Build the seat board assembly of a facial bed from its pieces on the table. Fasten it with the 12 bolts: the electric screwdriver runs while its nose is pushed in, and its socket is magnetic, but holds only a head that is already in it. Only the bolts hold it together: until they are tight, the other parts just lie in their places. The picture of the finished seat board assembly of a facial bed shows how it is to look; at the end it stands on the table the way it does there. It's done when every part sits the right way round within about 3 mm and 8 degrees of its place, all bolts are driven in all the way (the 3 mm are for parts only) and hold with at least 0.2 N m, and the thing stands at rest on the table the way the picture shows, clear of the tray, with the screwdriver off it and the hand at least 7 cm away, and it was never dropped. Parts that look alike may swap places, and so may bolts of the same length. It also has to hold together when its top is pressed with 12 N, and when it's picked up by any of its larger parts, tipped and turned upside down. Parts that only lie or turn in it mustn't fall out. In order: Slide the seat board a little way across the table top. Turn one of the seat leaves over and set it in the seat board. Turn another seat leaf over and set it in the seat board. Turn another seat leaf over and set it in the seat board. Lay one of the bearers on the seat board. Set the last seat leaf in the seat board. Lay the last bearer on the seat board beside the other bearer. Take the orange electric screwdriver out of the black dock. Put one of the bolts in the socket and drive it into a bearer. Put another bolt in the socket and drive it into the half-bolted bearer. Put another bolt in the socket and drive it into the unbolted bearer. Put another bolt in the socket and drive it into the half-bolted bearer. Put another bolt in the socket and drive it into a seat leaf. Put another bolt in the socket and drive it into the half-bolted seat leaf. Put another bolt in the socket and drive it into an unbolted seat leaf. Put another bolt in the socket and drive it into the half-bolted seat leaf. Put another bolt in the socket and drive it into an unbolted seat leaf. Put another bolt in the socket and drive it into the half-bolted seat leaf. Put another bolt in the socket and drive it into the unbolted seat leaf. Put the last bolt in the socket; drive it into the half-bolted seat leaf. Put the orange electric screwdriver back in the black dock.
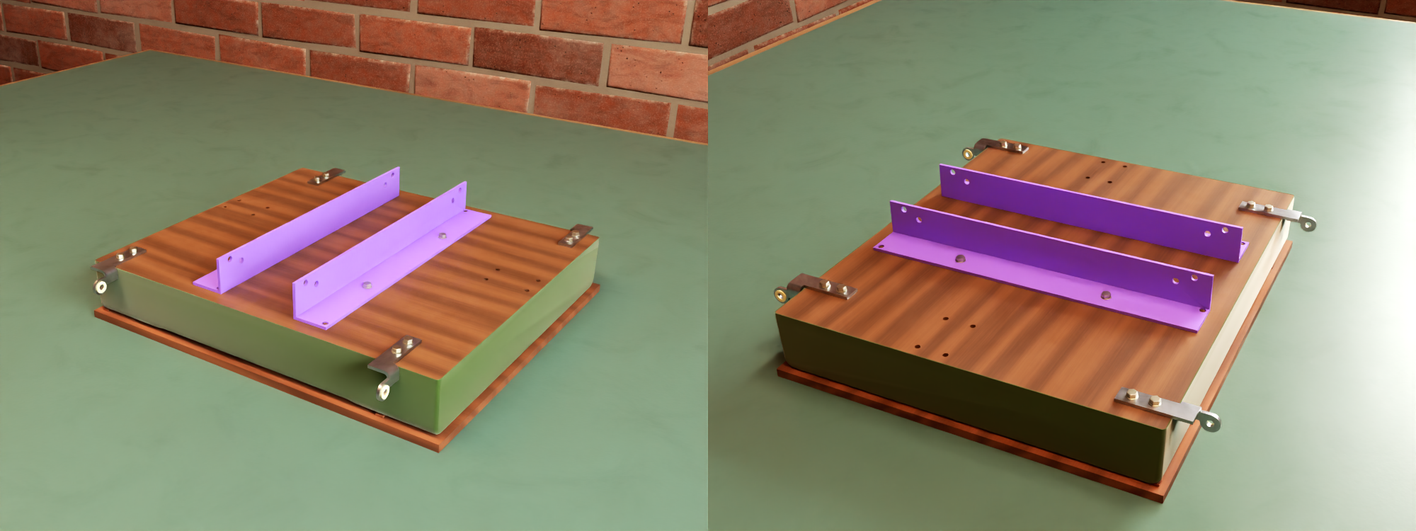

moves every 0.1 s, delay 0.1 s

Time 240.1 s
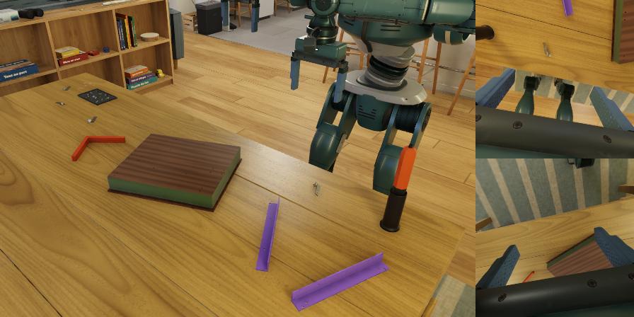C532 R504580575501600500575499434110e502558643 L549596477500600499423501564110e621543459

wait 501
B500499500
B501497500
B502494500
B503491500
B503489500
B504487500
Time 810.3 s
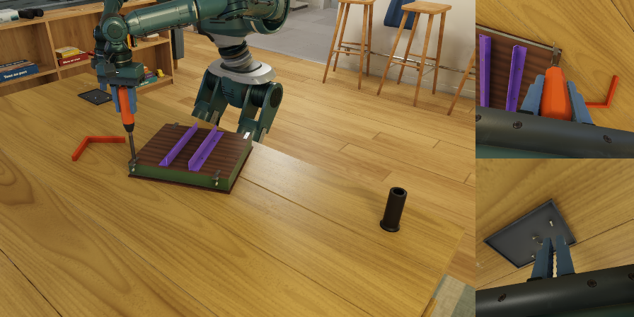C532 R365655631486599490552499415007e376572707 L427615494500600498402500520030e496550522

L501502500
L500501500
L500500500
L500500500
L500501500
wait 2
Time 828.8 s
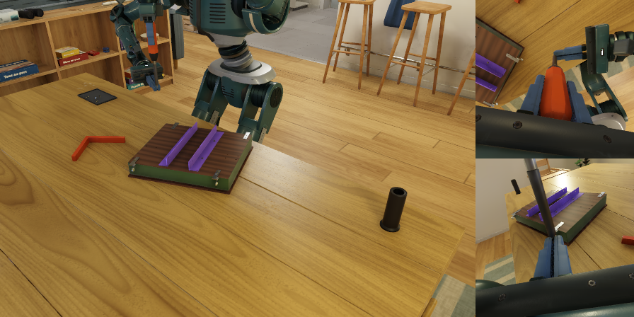C532 R429634583547523415412501452002e377597695 L430594582498600500487500599030e489528536

L501500500500486500500
L501500500500489500500
L500499500
L500499500500500500500
L500499500500503500500
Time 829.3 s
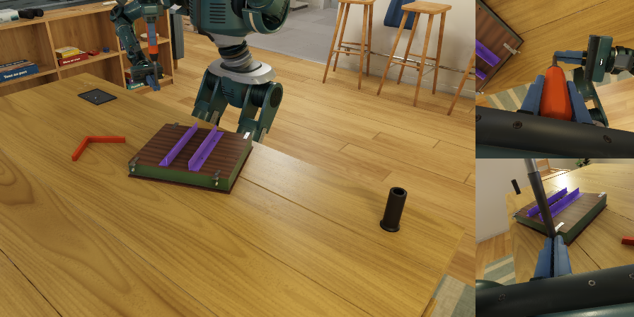C532 R429634582547523415413501452002e377597695 L431594582498600500469500595030e489527537

L500499500500504500500
hold
hold
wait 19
R500500500500500500514
R500500500500500500505
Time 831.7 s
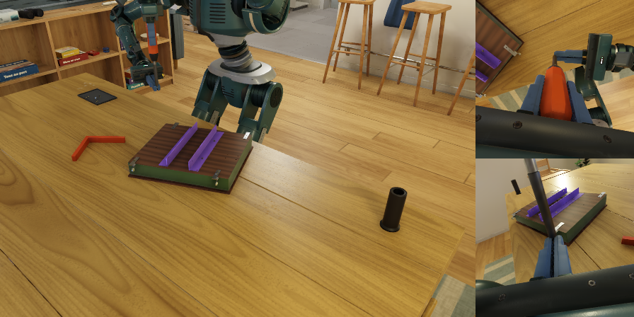C532 R429634582547523415412501452002e377597695 L430594582498600500473500596030e489527536

R500500500500500500505
hold
hold
L500498500
R499500501 L500495500
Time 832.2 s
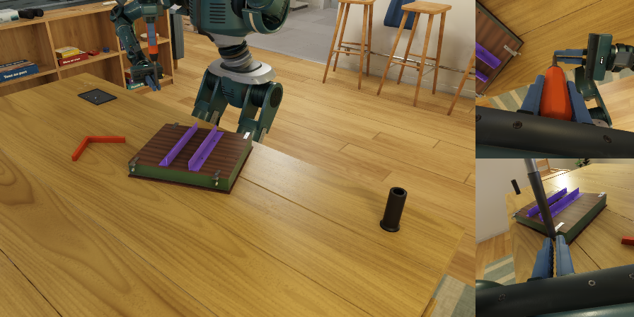C532 R429634582547523415412501452006e377597695 L430594582498600500473500596030e489527536

R498499504 L500492498
R494498509500500501500 L500492491500497500500
R489498514501499503500 L500496480500493500500e510497495
R480501518503498508500 L499500469500488500500
R470506522505496515500 L499504458500485500500
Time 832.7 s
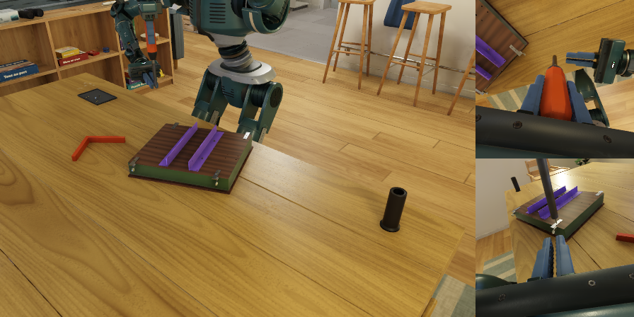C532 R425634587547526416413498451006e377593699 L430592576498600500466500594030e492526535

R463509524507495519500 L499507452500483500500
R459511524508493521500 L499508453500483500500
R457513524509492523500 L499506454499484500500e512505491
R455515525510490524500 L499506453499483500500
R455515525511489523500 L499506453500482500500
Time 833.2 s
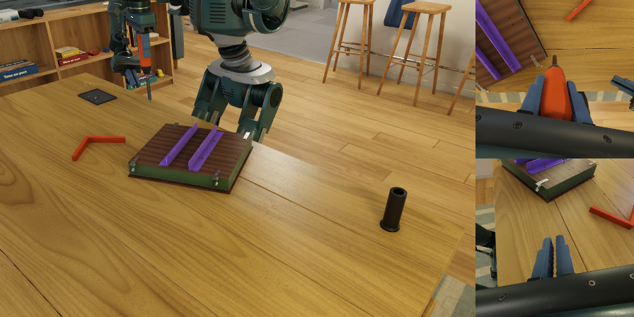C532 R404639600541554427425474439006e376574706 L430596551499600499438500579030e500530528

R453515525512488523500 L499508452500482500500
R453514525512486522500 L499509452499483500500
R453513526512485521500 L499510452499483500500e501509496
R453512526513484520500 L498509451500482500500
R453512526514483519500 L498508451500482500500
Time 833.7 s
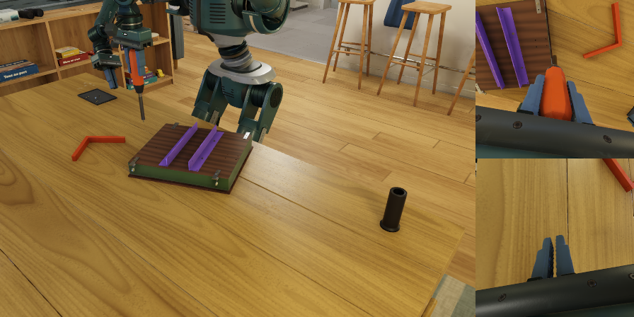C532 R379646614528583452457466417006e378570709 L429601524499600499416500554030e503535524

R453512525514483518500 L499508452500482500500
R452512526515482517500 L499508453499483500500
R453511527516482515503 L499509458499485500500
R455509526516482513500 L499512469499489500500
R460508523514483511500 L499514480500493500500
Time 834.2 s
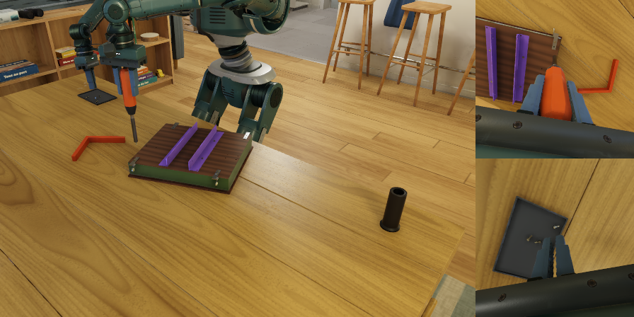C532 R353653629510598484495485401006e375571704 L428607499500600499403500525030e500543522

R471506517510487508500 L500511491
R483504510507492505500 L501507498
R493502505 L501503501
hold
hold
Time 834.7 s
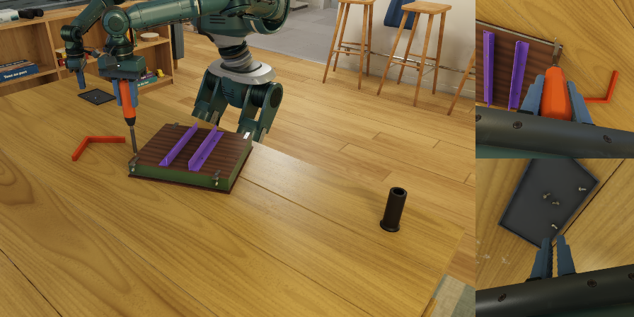C532 R342655636501600499512499401008e373573700 L428611496500600499402500521030e498547522

hold
hold
hold
hold
hold
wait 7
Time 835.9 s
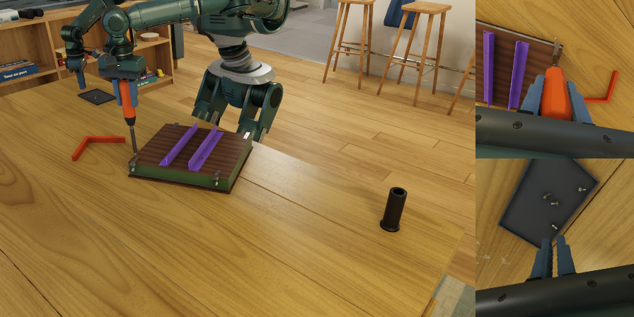C532 R342655636501600499512499401008e373573700 L428611496500600499402500521030e498547522

hold
hold
hold
hold
hold
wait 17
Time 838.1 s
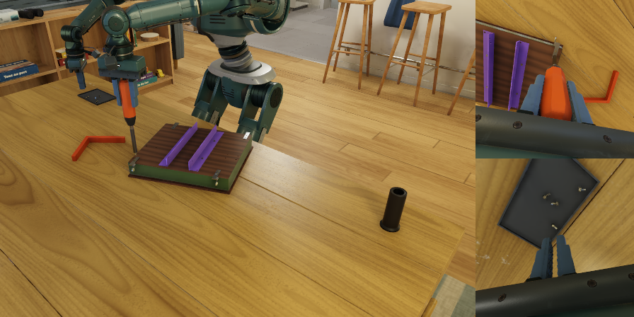C532 R342655636501600499512499401008e373573700 L428611496500600499402500521030e498547522

hold
hold
hold
L500501501
L500503501
L501506501e500499500
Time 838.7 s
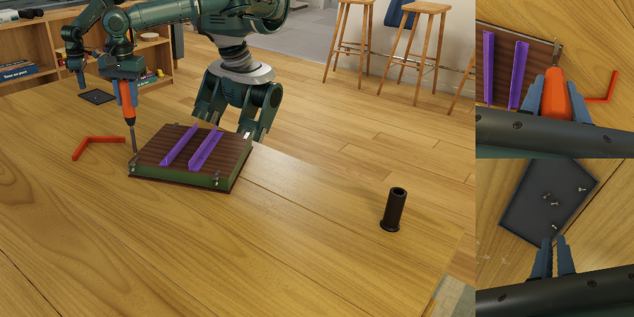C532 R342655636501600499512499401008e373573700 L428612496500600499402500521030e498547522

L501506502
L500505502
L500503501
L500501500
L500500500
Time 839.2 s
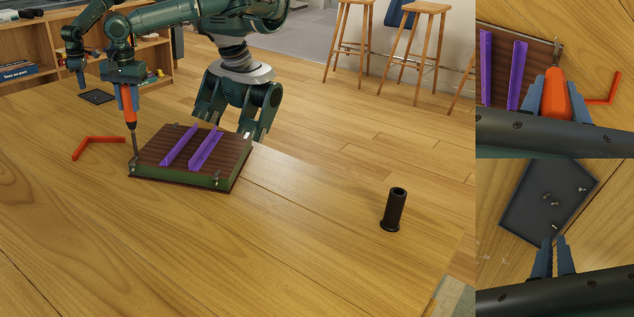C532 R342655636501600499512499401008e373573700 L429615497500600499402500521030e498548522

hold
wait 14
L500499500
L500500500
hold
L500501500
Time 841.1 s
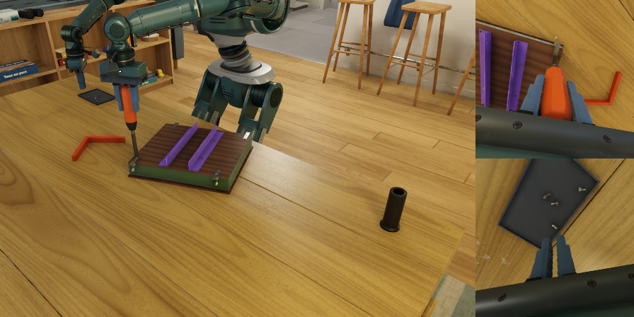C532 R342655636501600499512499401008e373573700 L428616497500600499402500521030e498548522

L500501500
L500501500
hold
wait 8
R499500500
hold
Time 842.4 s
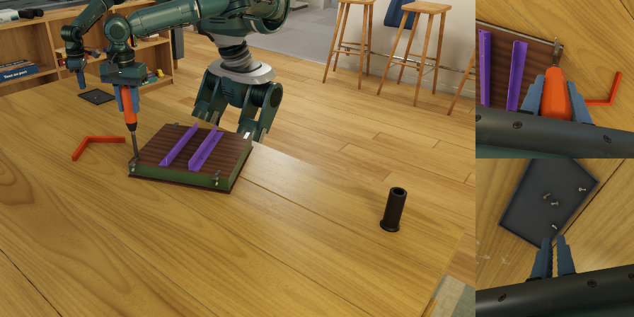C532 R342655636501600499512499401008e373573700 L429616497500600499402501521030e498548522

hold
hold
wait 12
L501501500
L501503500
L500504500
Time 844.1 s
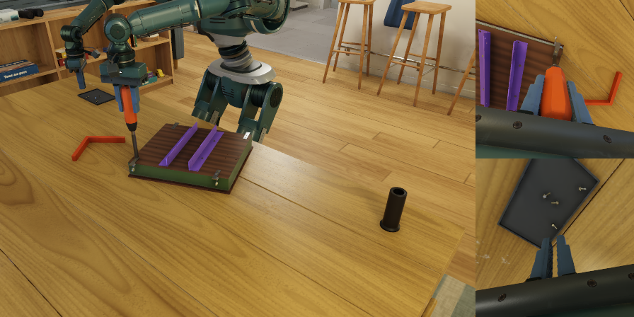C532 R342655636501600499512499401008e373573700 L429616497500600499402500521030e498548522

L500506500
L500506500
hold
L500505500
hold
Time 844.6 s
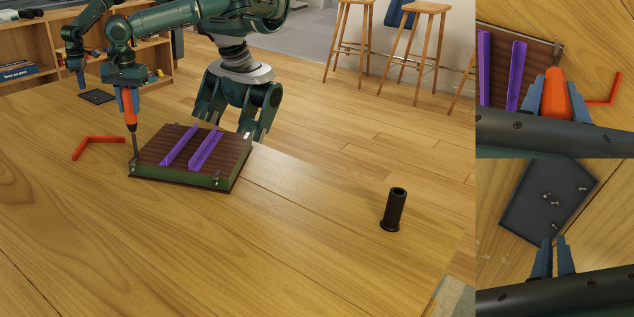C532 R342655636501600499512499401008e373573700 L429617497500600499402500521030e498549522

hold
L500505500
hold
hold
hold
